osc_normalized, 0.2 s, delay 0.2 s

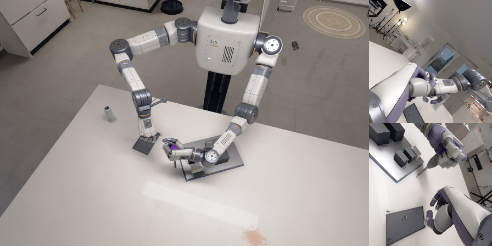R 590 -230 890, -5 -23 -97, 74 65 -19, 4, tips 18 33 106, 18 61 108, 6 43 74, -10 40 66, -21 39 59. L 627 -131 973, -49 -87 4, -86 47 -20, 0, tips 37 -66 101, 20 -36 71, 5 -34 71, -9 -29 69, -21 -28 69. Base. Camera 1045 81 1784, -54 -16 -83, -30 95 2

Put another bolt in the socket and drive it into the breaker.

[0.000, 0.000, 0.000, 0.000, 0.000, 0.000, 0.93, 0.000, 0.000, 0.000, 0.000, 0.000, 0.000, 0.000, 0.000, 0.000, 0.000, 0.000, 0.000, 0.000, 0.000, 0.000, -0.003, -0.016, 0.004, 0.000, 0.000, 0.000, 1.00, 0.000, 0.000, 0.000, 0.000, 0.000, 0.000, 0.000, 0.000, 0.000, 0.000, 0.000, 0.000, 0.000, 0.000, 0.000, 0.000, 0.000, 0.000]
